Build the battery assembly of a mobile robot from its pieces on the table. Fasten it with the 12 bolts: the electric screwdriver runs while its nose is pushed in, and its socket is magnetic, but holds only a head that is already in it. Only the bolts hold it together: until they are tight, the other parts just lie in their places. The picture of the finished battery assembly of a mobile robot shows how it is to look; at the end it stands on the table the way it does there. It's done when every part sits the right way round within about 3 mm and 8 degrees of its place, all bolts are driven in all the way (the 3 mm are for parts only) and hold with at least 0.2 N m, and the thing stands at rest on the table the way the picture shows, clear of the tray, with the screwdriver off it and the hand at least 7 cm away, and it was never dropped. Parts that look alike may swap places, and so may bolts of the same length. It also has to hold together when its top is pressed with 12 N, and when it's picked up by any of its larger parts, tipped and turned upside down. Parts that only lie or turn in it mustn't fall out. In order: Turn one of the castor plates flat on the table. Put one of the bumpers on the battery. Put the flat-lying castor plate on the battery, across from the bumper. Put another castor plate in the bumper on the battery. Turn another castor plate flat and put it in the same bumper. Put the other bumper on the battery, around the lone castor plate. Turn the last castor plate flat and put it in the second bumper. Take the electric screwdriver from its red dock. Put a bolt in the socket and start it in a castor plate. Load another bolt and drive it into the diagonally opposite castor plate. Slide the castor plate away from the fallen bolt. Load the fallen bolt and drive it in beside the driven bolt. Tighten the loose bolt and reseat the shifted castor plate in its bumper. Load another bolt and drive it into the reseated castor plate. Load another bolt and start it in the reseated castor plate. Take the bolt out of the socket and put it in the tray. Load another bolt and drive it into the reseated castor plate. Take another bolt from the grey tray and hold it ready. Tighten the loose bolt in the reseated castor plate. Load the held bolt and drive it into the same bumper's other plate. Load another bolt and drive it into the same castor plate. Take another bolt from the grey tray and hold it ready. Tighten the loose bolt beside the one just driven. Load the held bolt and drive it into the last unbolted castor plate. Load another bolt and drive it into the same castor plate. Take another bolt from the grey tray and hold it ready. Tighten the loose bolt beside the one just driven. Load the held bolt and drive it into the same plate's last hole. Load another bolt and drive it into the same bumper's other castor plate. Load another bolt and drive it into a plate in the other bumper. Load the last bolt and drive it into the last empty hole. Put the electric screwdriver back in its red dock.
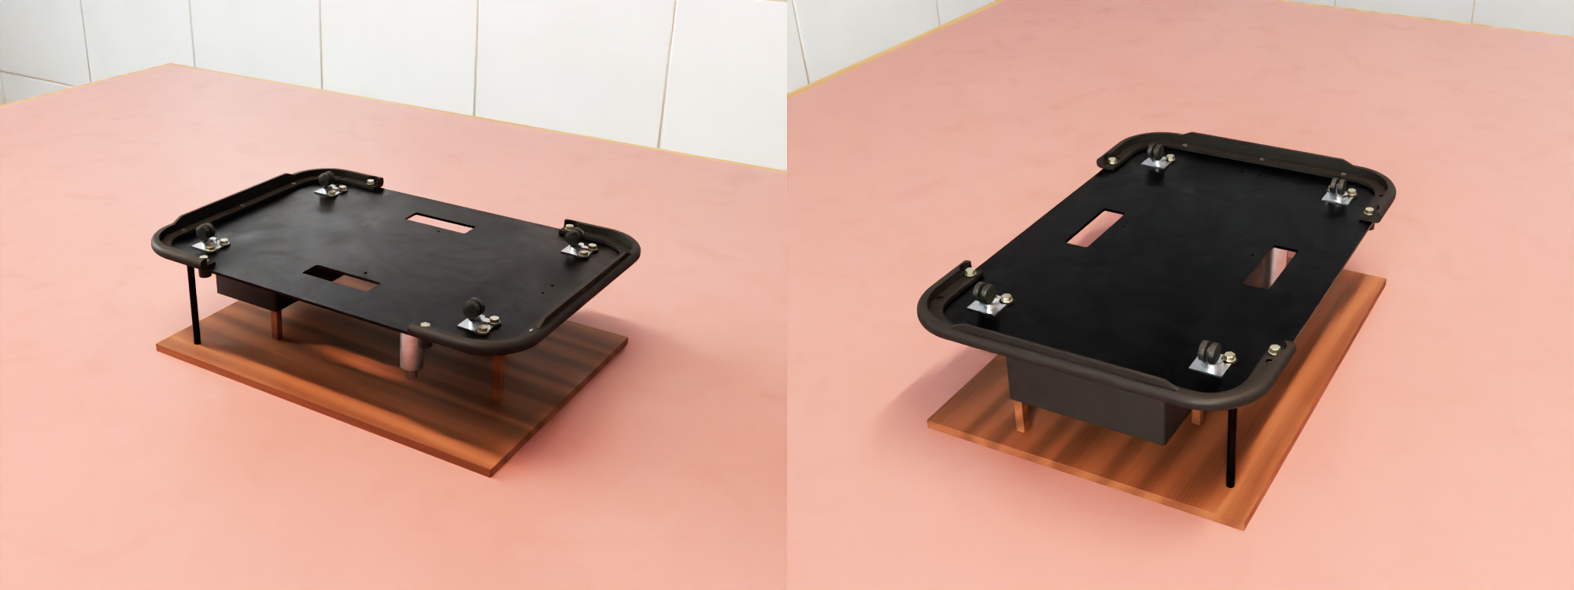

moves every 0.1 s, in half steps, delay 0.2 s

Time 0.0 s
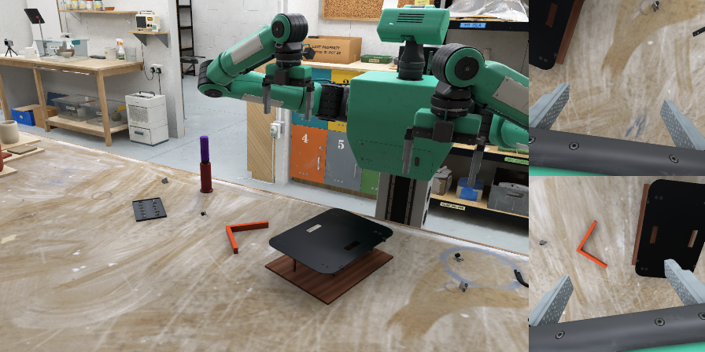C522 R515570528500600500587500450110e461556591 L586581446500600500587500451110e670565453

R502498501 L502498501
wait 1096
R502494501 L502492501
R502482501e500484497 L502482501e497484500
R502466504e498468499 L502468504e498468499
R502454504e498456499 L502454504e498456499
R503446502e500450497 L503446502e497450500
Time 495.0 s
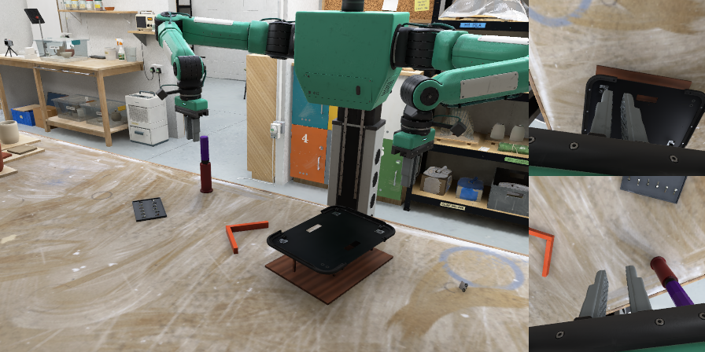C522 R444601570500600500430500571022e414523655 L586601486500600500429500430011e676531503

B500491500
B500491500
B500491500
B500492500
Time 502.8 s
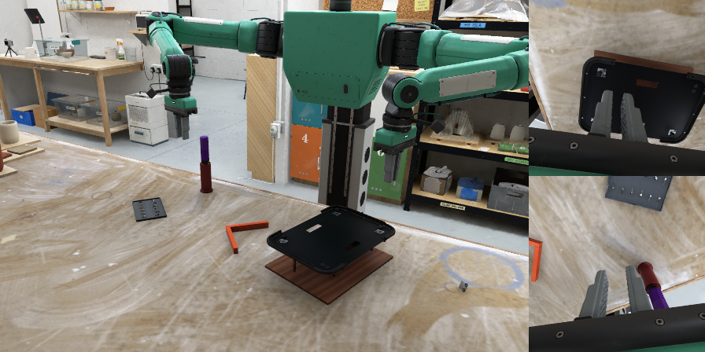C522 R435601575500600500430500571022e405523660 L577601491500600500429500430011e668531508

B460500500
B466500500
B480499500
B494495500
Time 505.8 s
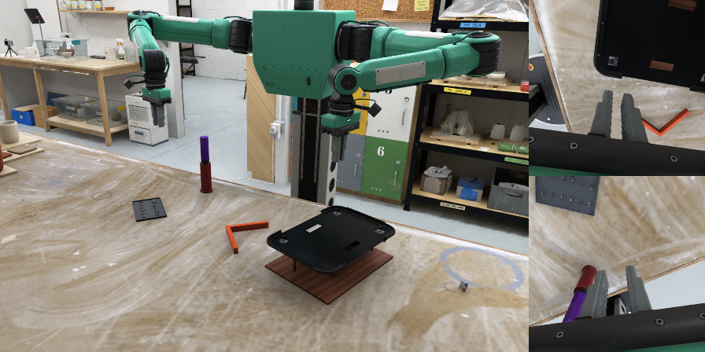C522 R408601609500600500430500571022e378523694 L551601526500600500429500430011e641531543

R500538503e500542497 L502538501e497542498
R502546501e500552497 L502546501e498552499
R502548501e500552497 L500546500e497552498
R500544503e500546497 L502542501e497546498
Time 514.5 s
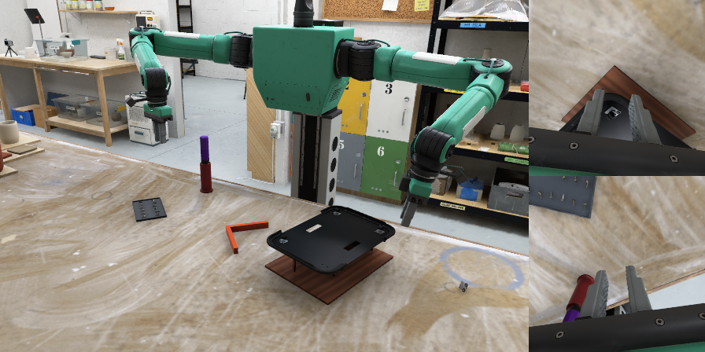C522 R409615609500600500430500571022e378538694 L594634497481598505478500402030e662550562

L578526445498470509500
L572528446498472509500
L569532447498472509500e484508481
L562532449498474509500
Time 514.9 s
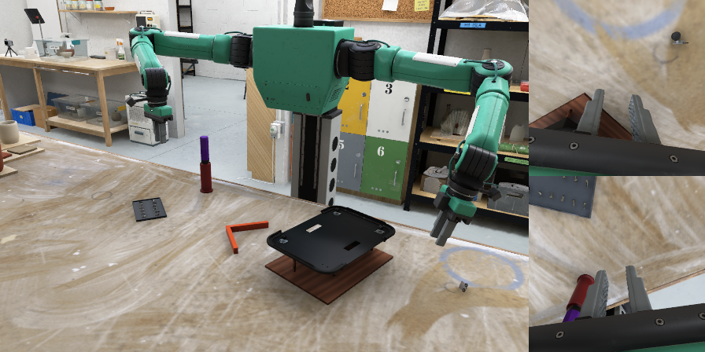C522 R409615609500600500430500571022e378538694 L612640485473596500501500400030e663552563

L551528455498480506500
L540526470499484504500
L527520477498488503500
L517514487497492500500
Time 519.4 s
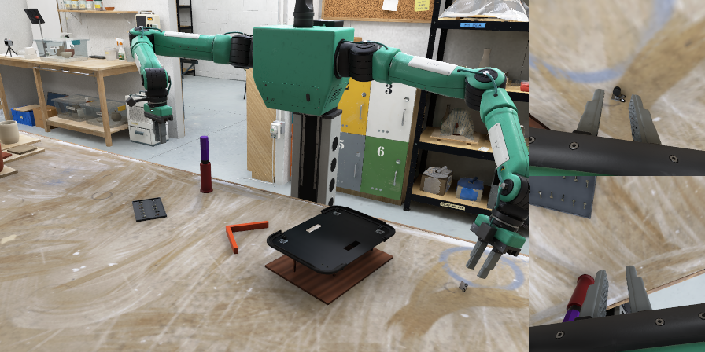C522 R409615609500600500430500571022e378538694 L629652470466594491525500403030e657557557

L488522499
L487528498
L487528498
L490524497
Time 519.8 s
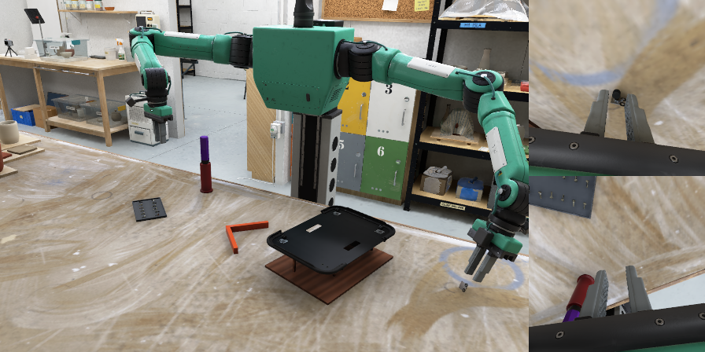C522 R409615609500600500430500571022e378538694 L627656469466594492524500403020e655558555

L491516498
L497508500
L498502503
hold
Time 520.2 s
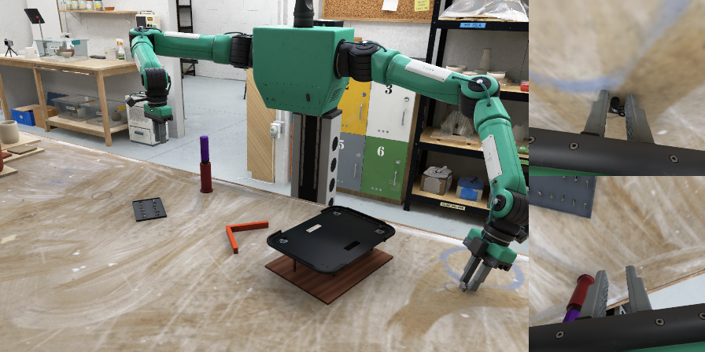C522 R409615609500600500430500571022e378538694 L626661468466594492524500403020e651561553

L498498503499502502500
hold
L499498502500500500489
hold
hold
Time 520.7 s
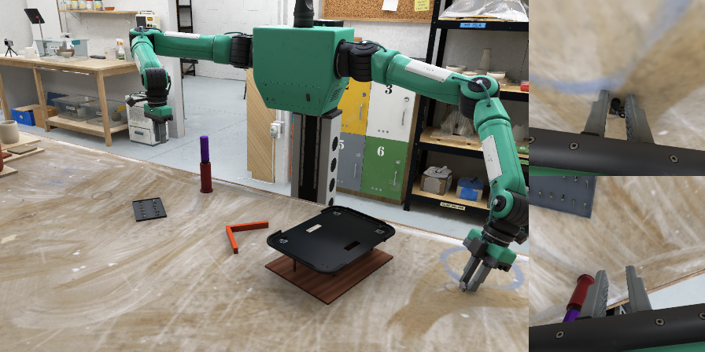C522 R409615609500600500430500571022e378538694 L625661469465593491524500403020e651562553

hold
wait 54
L499496502
L499490502
L500484503501500496500
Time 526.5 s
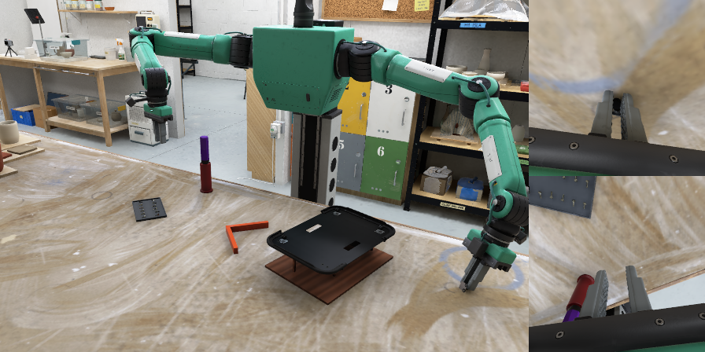C522 R409615609500600500430500571022e378538694 L625661468466594491524500403010e651562553

L502480504501502488500
L499480504504504478500
L498482506507506468500
L499486504509508457500e467480471
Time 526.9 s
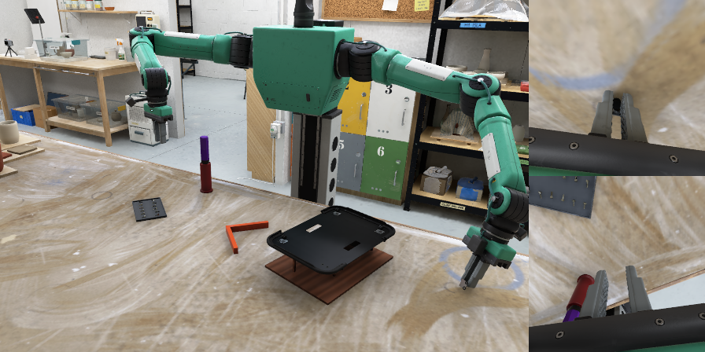C522 R409615609500600500430500571022e378538694 L625659469469595492523500403010e652560553

L500492503510508446500
L499496502510510440500
L500498500509510437500
L501494498509510437500
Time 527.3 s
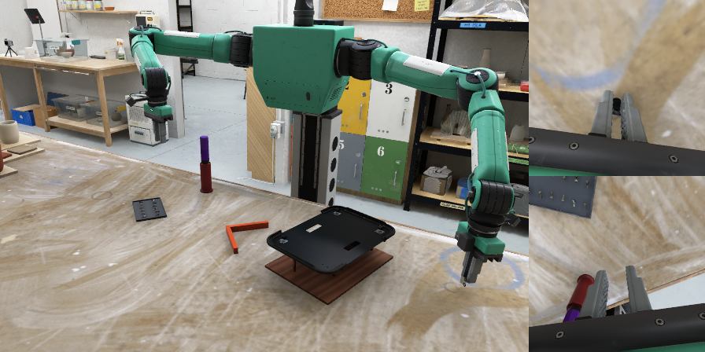C522 R409615609500600500430500571022e378537694 L625656469499600500518500402010e646556548

L500492500506510438500
L502490501506510438500
L499488502504510438500e418530467
L496490499503510442500e426544475
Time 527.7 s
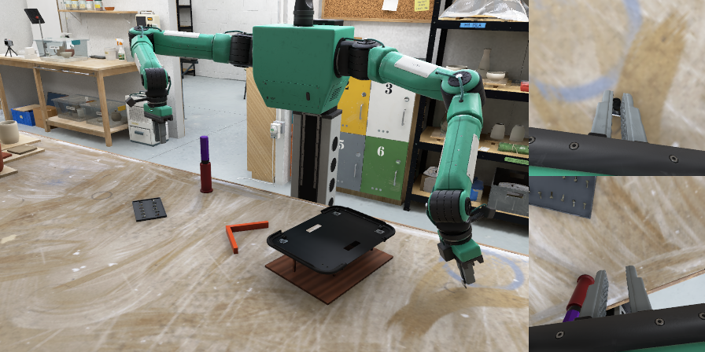C522 R409615609500600500430500571022e378537694 L626656469544590504510499401010e632556539

L497496500504508451500
L497500500503506462500
L496504502500504473500
L498510503499502484500
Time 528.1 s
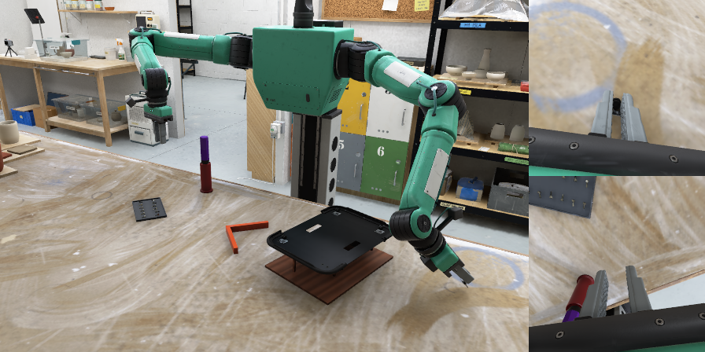C522 R409616609500600500430500571022e378539694 L625654468577564502503500400010e617563533

L497512500500502493500
L497510500
L496508502
L498504503
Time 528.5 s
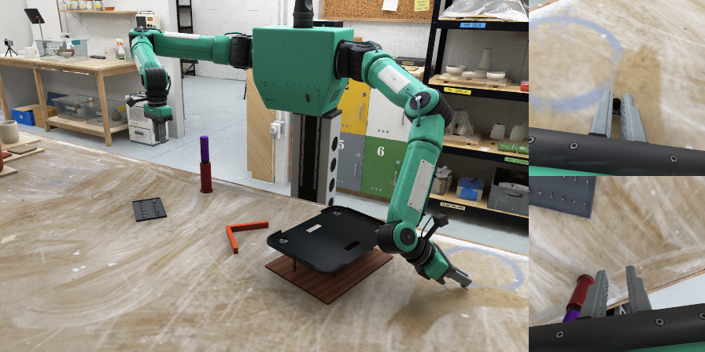C522 R409615609500600500430500571022e378538694 L624656468585553501501500400010e609568532

L498504503
L496504502
L496504502
L498504503
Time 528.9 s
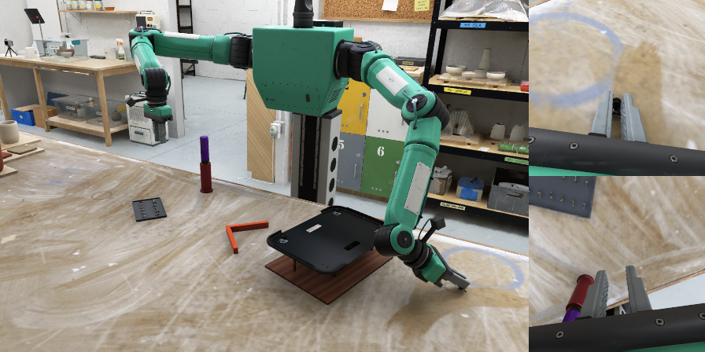C522 R408615609500600500430500571022e378538694 L623658468585552500501500400010e608569532

hold
hold
hold
L502500504
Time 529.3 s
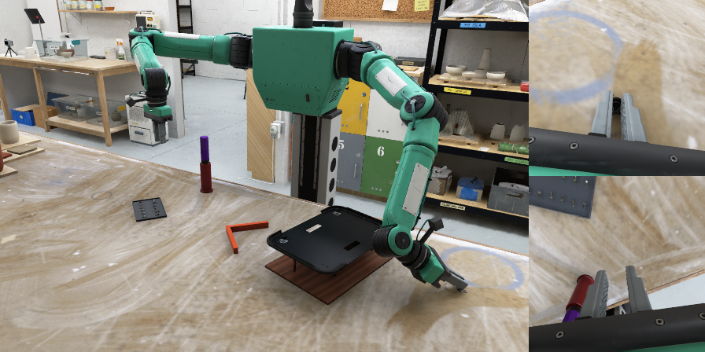C522 R408616609500600500430500571022e378538694 L622658468585552500500500400010e607569532

hold
hold
hold
hold
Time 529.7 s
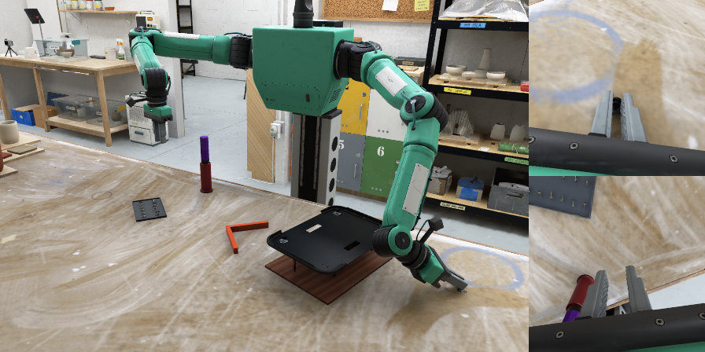C522 R408615609500600500430500571022e378538694 L622658468585552500500500400010e607569532

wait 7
L500500503500500500512
hold
hold
hold
hold
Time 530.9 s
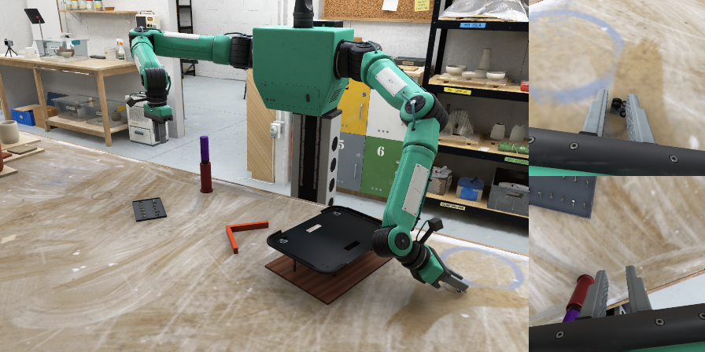C522 R409615609500600500430500571022e378538694 L622659468585552500500500400022e607570532

L500492503
L502490501500500503500
L502486501501504506500
L501484498500510507504e529486504
L502484497502520511500
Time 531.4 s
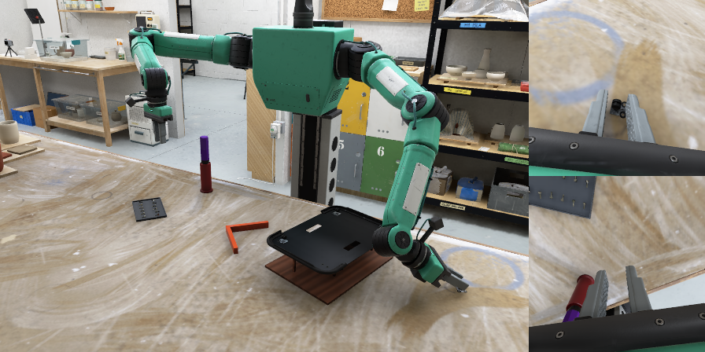C522 R408615609500600500430500571022e378538694 L622658468585553500500500400022e608569532

L502486497503528517500
L502486497506534522500
L500490497508540526500
L498496499510546530500
